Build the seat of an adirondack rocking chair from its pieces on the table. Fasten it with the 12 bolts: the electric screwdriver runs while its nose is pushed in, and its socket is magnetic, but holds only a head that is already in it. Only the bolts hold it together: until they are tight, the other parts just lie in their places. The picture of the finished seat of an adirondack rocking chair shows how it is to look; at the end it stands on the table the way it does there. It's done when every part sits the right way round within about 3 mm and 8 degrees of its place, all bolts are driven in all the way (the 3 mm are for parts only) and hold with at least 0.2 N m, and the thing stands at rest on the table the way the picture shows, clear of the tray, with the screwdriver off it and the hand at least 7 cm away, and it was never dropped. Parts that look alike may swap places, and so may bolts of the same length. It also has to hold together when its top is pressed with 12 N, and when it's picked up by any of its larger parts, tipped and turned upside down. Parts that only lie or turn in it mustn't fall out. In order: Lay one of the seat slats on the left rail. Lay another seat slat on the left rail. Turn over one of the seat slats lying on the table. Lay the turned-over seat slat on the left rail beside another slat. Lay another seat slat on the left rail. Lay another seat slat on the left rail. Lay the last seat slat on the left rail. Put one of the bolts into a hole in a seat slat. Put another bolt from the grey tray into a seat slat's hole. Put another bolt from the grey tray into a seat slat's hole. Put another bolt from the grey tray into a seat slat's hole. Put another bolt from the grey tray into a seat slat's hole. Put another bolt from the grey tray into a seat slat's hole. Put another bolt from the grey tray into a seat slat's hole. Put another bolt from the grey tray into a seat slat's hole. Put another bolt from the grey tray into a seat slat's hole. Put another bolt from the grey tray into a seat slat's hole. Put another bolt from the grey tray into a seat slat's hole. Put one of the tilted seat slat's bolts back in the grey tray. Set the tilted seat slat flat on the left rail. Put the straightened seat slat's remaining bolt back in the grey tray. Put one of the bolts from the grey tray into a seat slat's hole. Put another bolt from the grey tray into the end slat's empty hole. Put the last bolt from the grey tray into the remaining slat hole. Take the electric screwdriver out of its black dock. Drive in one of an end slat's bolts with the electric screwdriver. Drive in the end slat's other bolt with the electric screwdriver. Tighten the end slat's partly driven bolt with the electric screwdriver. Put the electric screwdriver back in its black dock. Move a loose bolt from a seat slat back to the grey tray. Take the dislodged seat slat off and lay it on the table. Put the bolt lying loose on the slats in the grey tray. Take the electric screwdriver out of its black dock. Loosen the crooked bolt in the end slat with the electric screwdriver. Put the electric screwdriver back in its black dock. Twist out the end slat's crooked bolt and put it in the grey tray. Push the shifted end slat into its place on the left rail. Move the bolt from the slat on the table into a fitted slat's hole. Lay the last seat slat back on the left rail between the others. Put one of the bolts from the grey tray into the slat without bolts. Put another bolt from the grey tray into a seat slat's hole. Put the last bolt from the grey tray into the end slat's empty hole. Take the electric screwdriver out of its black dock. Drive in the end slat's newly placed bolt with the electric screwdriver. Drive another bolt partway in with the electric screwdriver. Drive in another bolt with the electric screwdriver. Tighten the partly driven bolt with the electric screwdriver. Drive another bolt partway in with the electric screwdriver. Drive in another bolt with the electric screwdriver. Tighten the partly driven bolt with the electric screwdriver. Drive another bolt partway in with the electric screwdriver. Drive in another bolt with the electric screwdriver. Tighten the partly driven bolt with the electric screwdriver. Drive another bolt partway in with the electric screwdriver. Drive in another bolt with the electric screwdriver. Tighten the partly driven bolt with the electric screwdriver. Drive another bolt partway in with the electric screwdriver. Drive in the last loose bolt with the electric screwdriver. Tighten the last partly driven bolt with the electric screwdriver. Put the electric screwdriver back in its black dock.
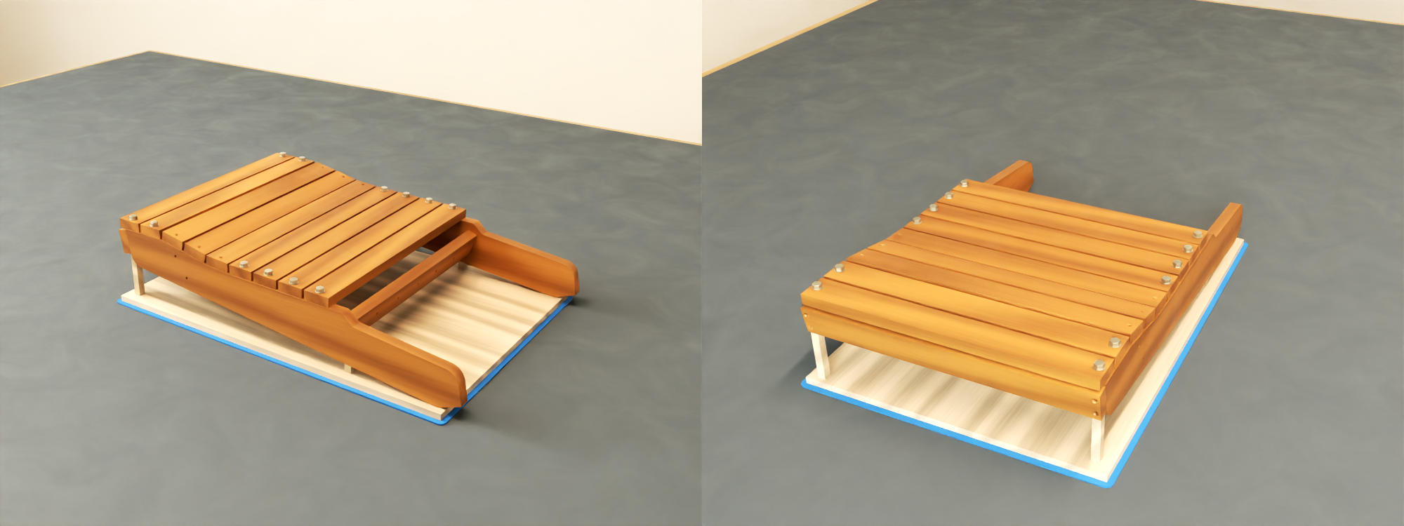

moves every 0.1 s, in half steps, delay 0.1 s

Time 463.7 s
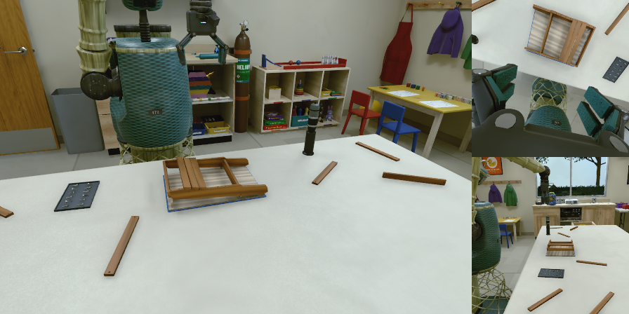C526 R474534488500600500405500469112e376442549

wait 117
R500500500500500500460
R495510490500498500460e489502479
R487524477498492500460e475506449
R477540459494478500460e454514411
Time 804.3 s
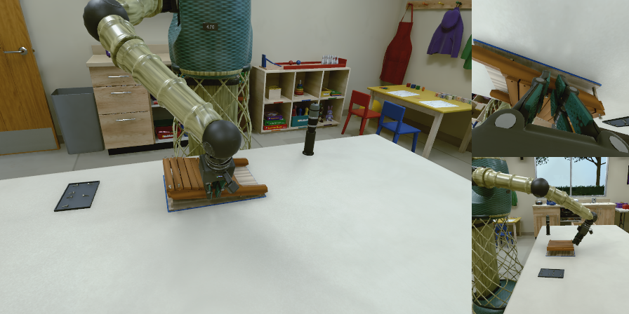C526 R485611429486586548406503467013e412504471

hold
hold
hold
hold
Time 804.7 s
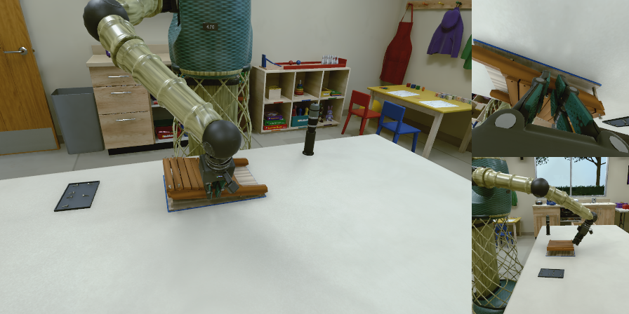C526 R485611429486586548406503467013e412504471

hold
hold
hold
hold
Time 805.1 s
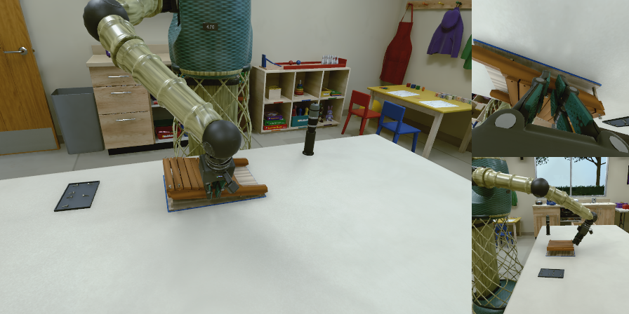C526 R485611429486586548406503467013e412504471

R500492502
R500474502
R494452500498502500500
R480434499498504502500
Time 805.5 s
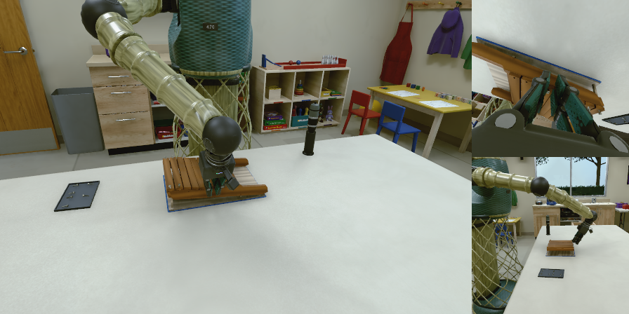C526 R485608430486586548406503467013e411503471

R456440503495510508500
R424462505487522519500
R402486506482532525503
R398502506480538527503
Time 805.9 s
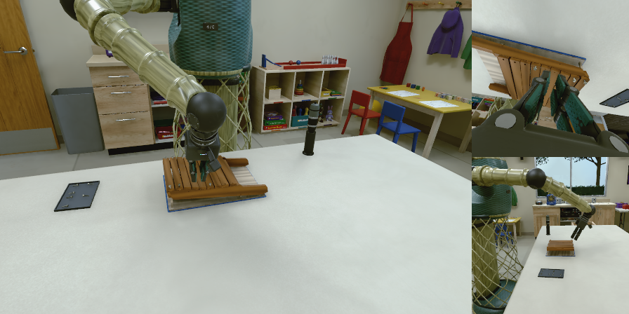C526 R472597430483589543403491479013e399491470

R398508506478540527503
R398510506476540526496
R398508508473538524500
R398508508473540524500
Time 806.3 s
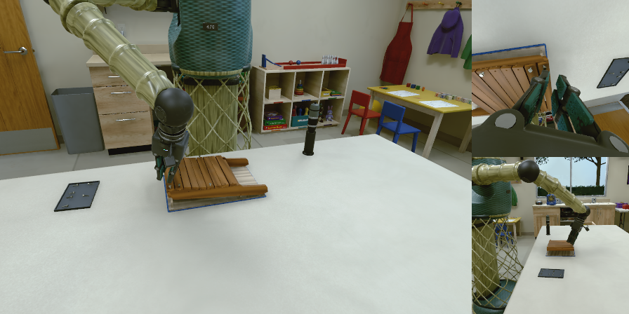C526 R450599432477592533405472511012e383483473

R398508506473540524500
R398508506471540522500
R398508506471540520500
R398508506471540518500
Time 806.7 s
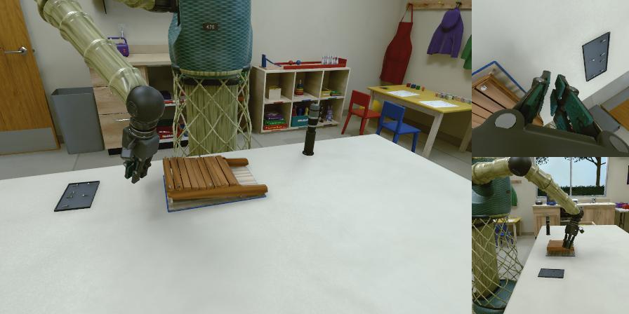C526 R428601433470593521419463545012e370475477

R396508506469540516500
R400510508467540514500
R400510508467540514500
R398510508467542512500
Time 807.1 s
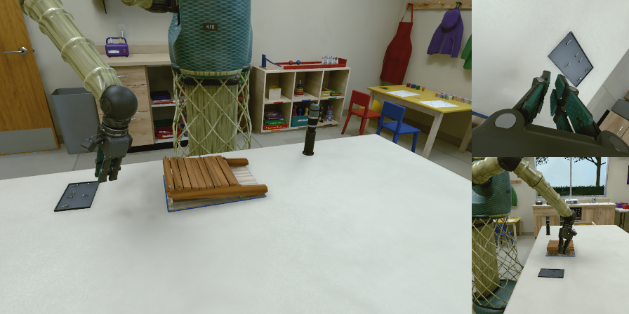C526 R405603435464593509442470575012e357470484

R400508508467540510500
R400510510466540508500
R404518510468536508500
R414530507474528506500
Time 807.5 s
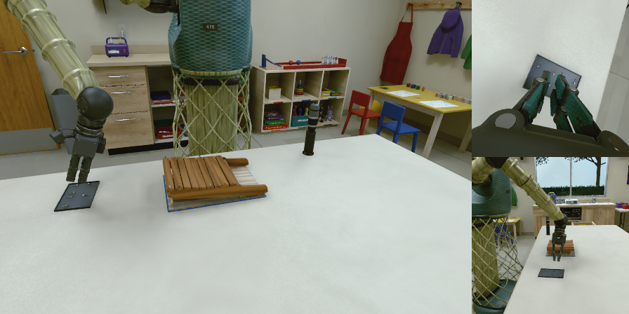C526 R383605437459591498469488594012e344467491

R434540506482518503500
R464544504
R488534503
R500516502
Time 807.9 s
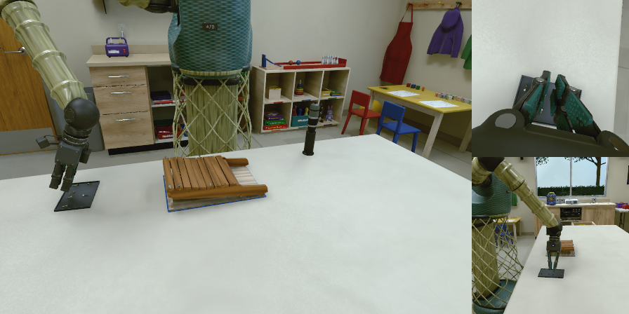C526 R372614438457590493480498598012e338471495

hold
hold
hold
R500500500500502500500
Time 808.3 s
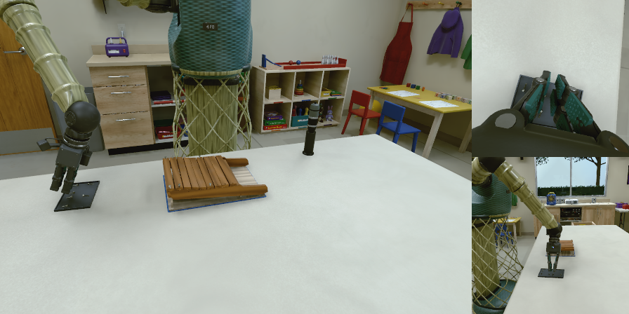C526 R372615438457590493480498598012e338472495

hold
hold
hold
hold
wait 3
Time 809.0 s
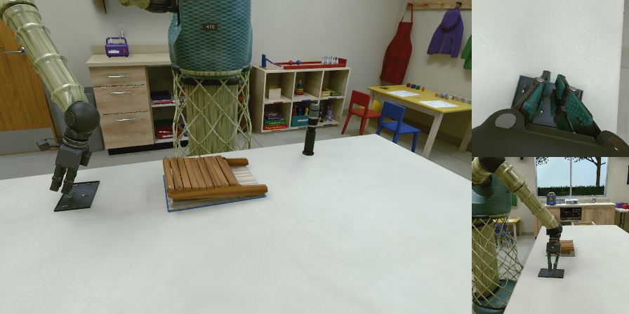C526 R371615438457590494481498598012e338472495

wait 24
R502500500500500502500
R504502500497500512500
R508506500495500524500e544510469
R512506501494500530500
R512506501494498532500
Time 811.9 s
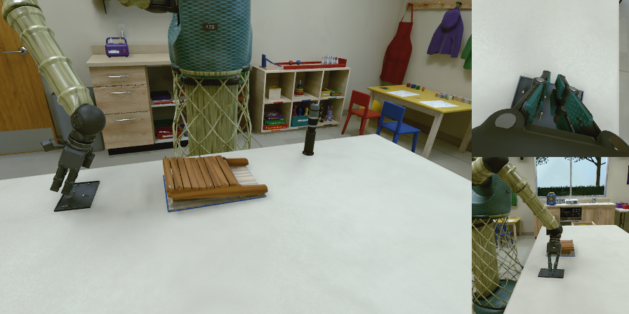C526 R372616438449586492481498598012e343473491

R510506501494498534500
R508508502492500535500
R510508501492500531500
R508508502495500524500
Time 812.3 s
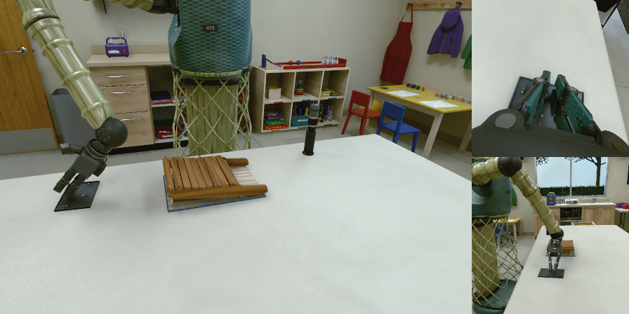C526 R374617438432573489481498598012e358477483

R506508502497500514500
R502506500498500506500
R498504500
R500504500
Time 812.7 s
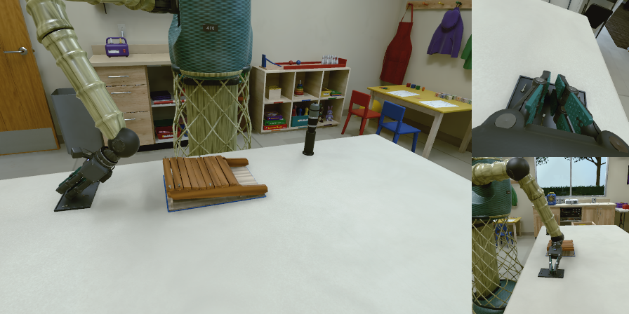C526 R375619438422562486481498598012e366481479

hold
R502502502500500500488
hold
hold
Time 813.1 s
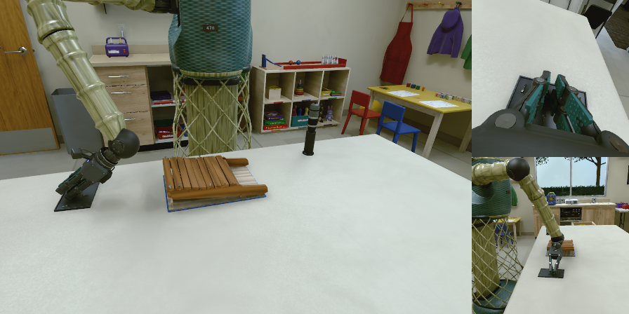C526 R375620438422561486481498598012e367481479

hold
R500502500
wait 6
R500488502
R500468502
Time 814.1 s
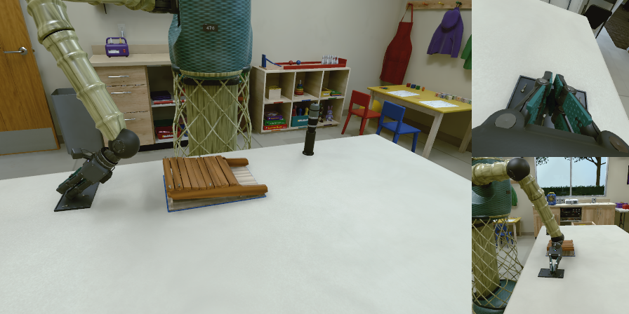C526 R375620438422561486481498598006e367481479

R518446499506498498500e488460507
R540434498516494497500
R568442494530488494500
R594460490543482489500
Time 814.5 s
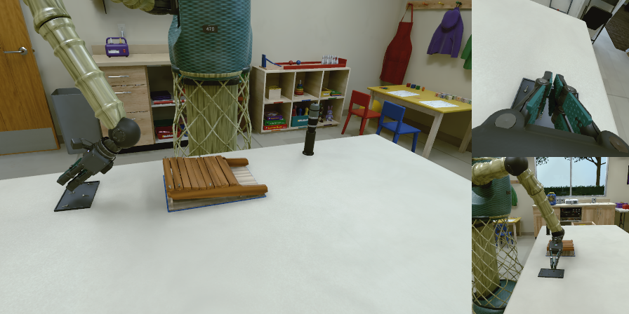C526 R377612438423563487479496598006e365474480

R605478487551478487500
R609486487553474483500e539502484
R610490489553472481500
R608490489551472479500
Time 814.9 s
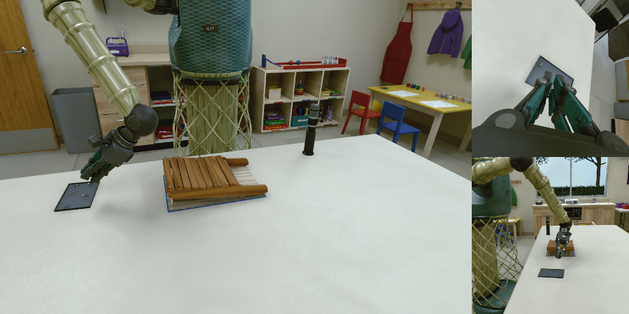C526 R400604436431572500461464585006e373470477

R608492491549470475500
R608488489546468473500
R606490491544468473500
R606490491542468471500
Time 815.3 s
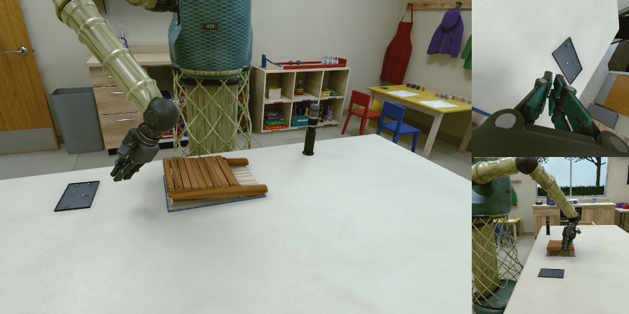C526 R423601433443581514437446556006e382473474

R608490491540468467500e532536492
R610490491538466466500
R608490491536464466500
R605488487534466464500
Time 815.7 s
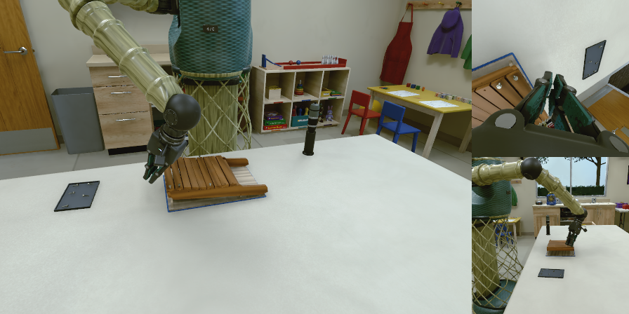C526 R446600432457586527415451522006e390480471

R608492489534466462500
R610490489530464460500
R608492491526464460500
R608496493525466458500
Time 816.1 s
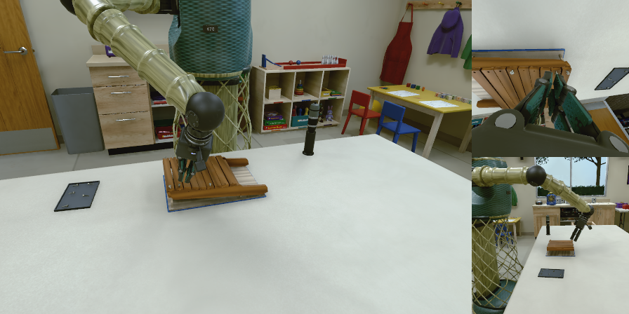C526 R469597429473588539404475488006e400489470

R594516494520474467500
R574542495511484477500
R546552497503492490500
R518546499
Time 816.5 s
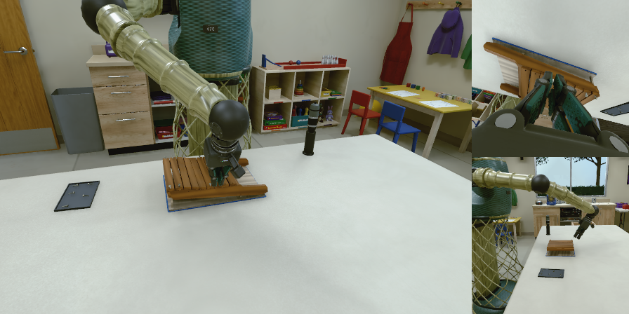C526 R489600427485586548406502467006e414501470

R502530500
hold
hold
hold
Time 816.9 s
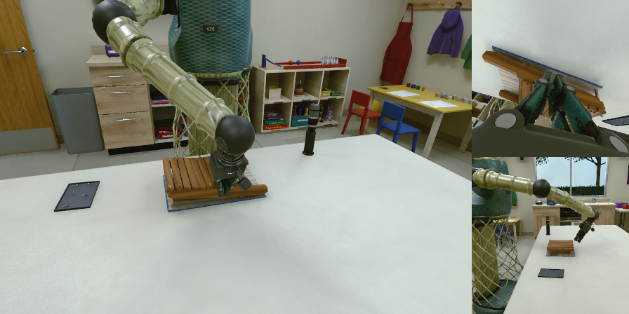C526 R492607427486587548406503466006e418506471

hold
hold
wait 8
R500500502
R498502508
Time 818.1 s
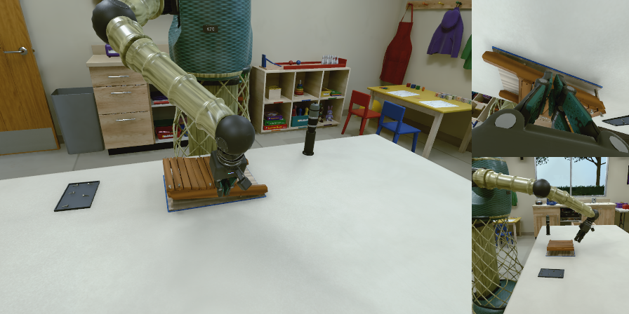C526 R492607427486587548406503466006e417505471

R497502512
R495502514
R495502512
R495502510502500498500
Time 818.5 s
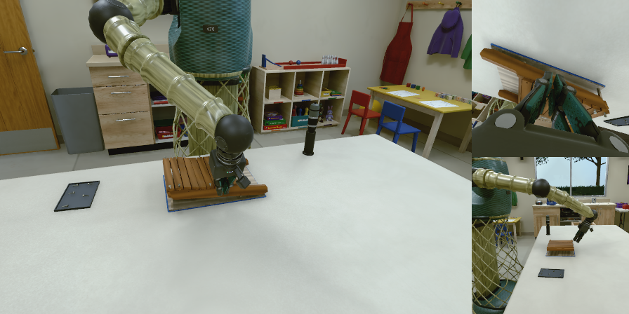C526 R491608429486587548406503466006e415505471

R498502508
R500502504500500500500
R500500502
hold
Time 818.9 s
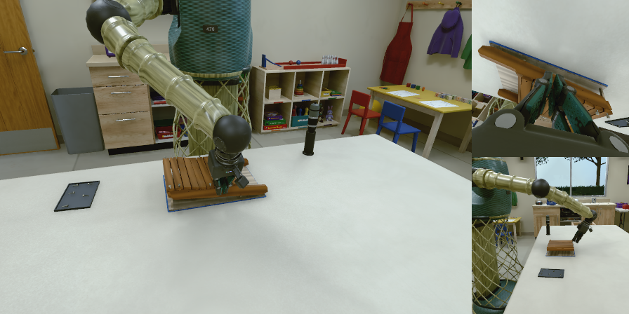C526 R490608431486587548406504466006e414505471

hold
hold
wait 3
R500502502
hold
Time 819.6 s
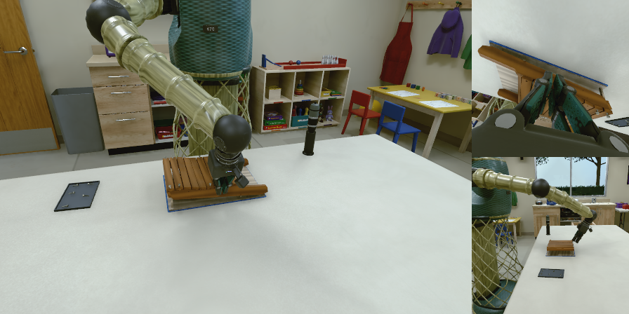C526 R490608431486587548406504466006e414505471

R500502500
R502502500
R502504500
R500504500
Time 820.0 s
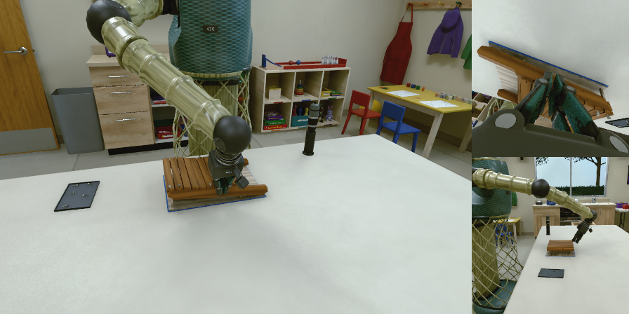C526 R490609431486587548406504466006e414506471

R500504502
R500504502
R500504500
R500504500
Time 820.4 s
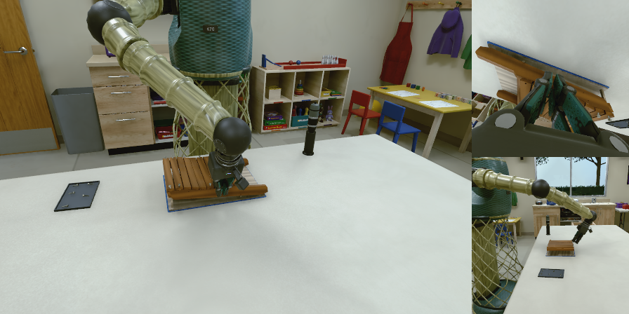C526 R490610431486587548406504466006e414506471

R500504502
R500504502
hold
R500502500
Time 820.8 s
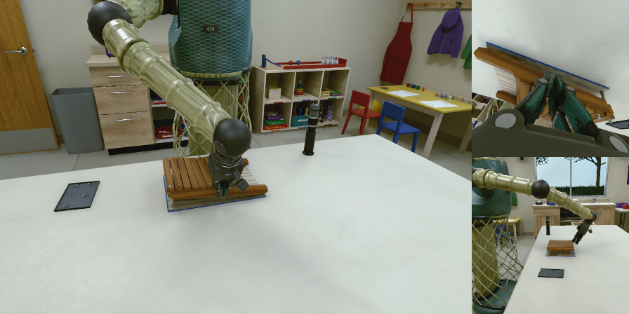C526 R490610431486587548406504466006e414507471

hold
hold
hold
hold
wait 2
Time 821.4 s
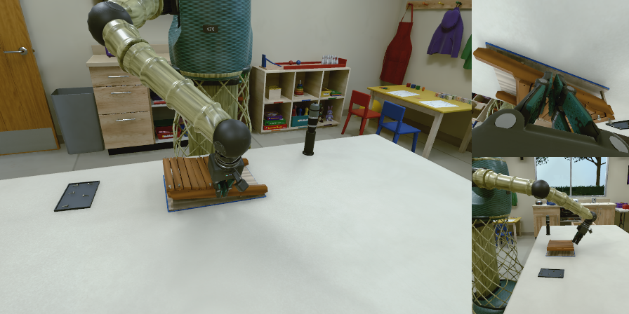C526 R490611431486587548406504466006e414507471

hold
hold
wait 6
R502498500500500500514
R502498500500500500507
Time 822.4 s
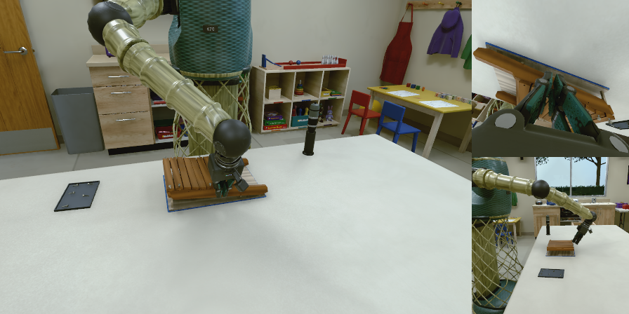C526 R490611431486587548406504466006e414507471

hold
hold
hold
hold
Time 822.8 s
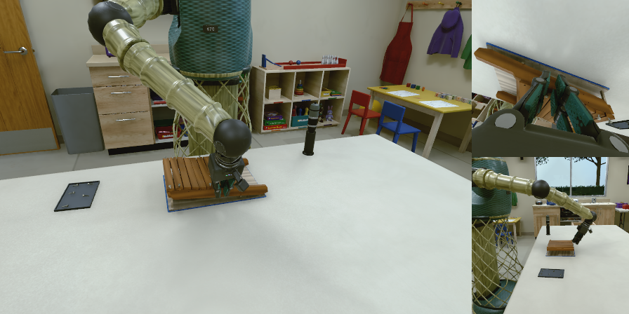C526 R490611431486587548406504466013e414507471

hold
hold
hold
hold
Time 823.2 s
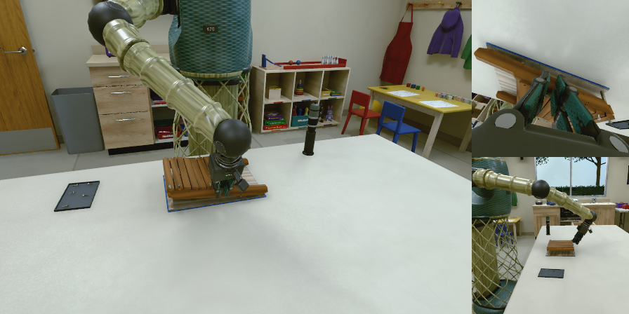C526 R490611431486587548406504466013e414507471

hold
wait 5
R500496502
R500480502
R496460500
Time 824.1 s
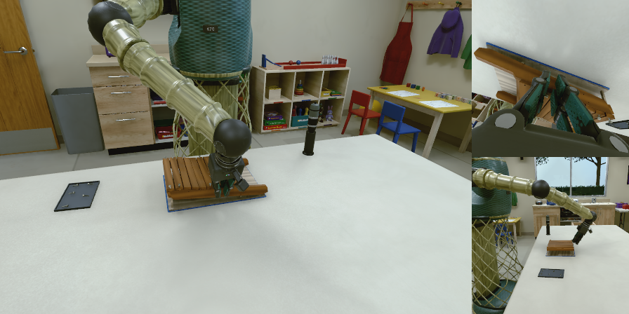C526 R490610431486587548406504466013e414507471

R484440501498502502500
R468432504496506504500
R442446506493512510500
R422468507489520517503
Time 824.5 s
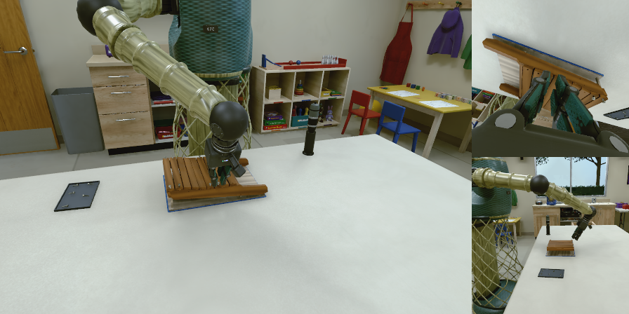C526 R487599432486587547405502468013e407498470

R416488507487526519503
R418498509485526519503
R420500509483526519495
R420500509483528519500
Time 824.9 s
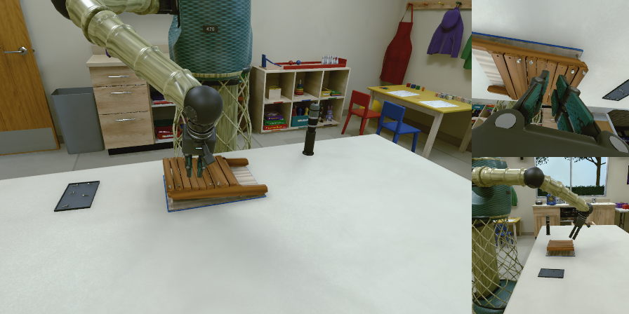C526 R470595433482590540402487485016e392489471

R420500507483528519500
R420500507483528519500
R420500509483526517500
R420500509481526515500
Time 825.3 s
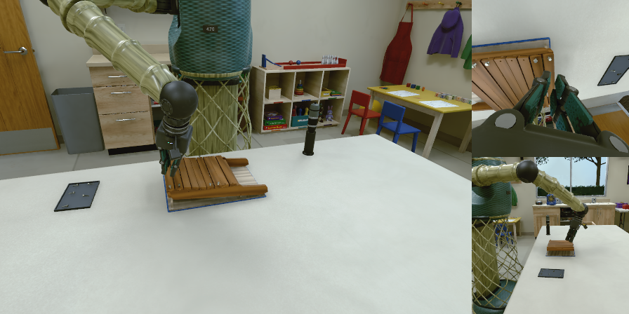C526 R453596435477592533404473508012e380482474

R420498509481528515500
R418500509481528515500
R420500509481528513500
R422500507479528513500
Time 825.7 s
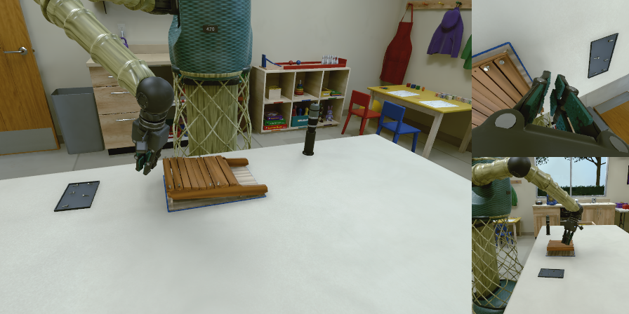C526 R437596437473593526411466529012e367476478

R422498505479528513500
R420500507479526511500
R418500507479528511500
R420500509479528511500
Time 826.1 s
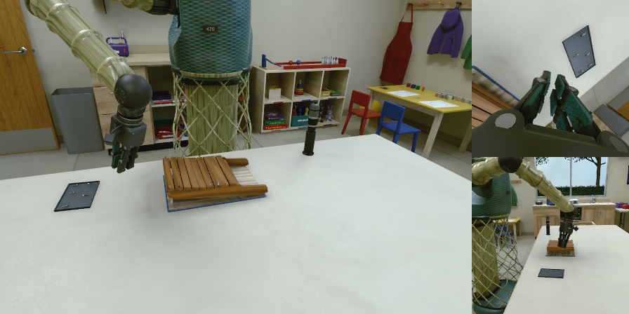C526 R418596438468593516424465555012e356471484

R422498507479528509500
R422500509477528509500
R422500509477526509500
R420500507476526507500
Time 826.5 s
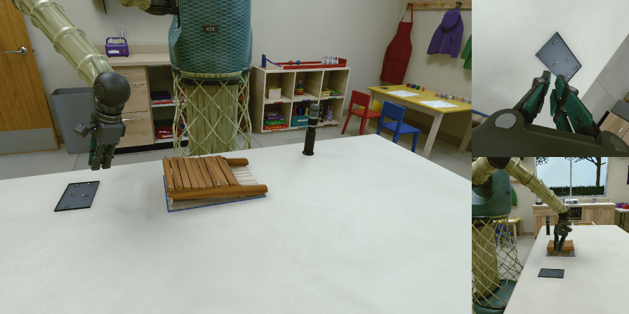C526 R400596440464593507440471575012e345467491

R420502507476528505500
R422508509476528505500
R427522511476528505500e454514535
R434538508476526505500
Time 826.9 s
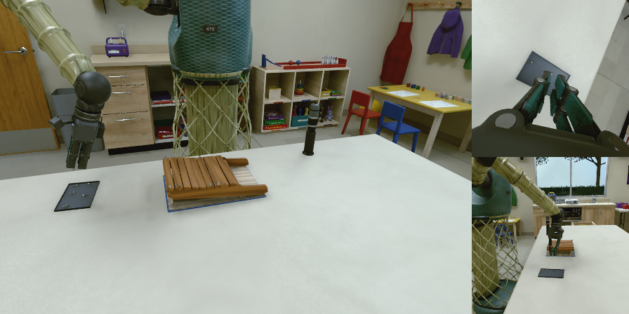C526 R385596441461592500456482588012e334466499

R448560507480522503500
R464572504484516503500
R482564501490508503500
R494546500
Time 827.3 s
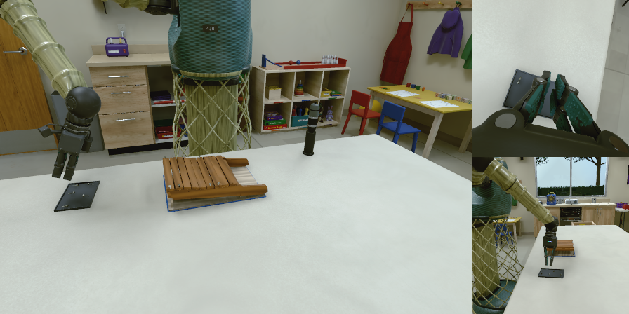C526 R371609443457590492475496597012e329473502

R500524502
hold
R502498500
hold
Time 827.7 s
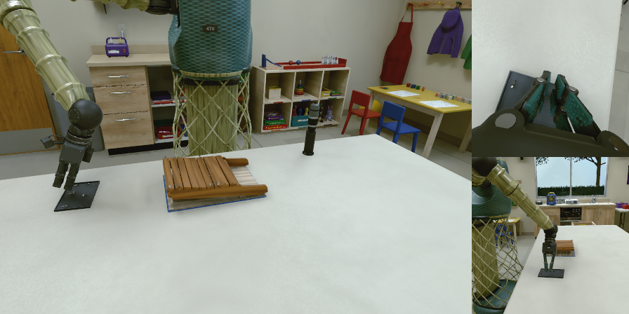C526 R370615443457590491475498597012e331476501

hold
hold
hold
hold
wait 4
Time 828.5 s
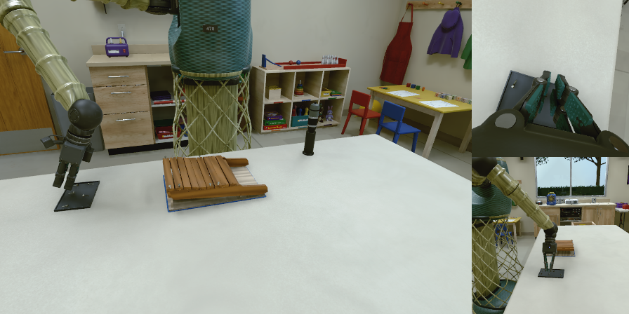C526 R370615443457590491475498597012e331476501

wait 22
R502500502498500504500e504506496
R504504502495500516500
R508506502494500526500
R512508501492500531500
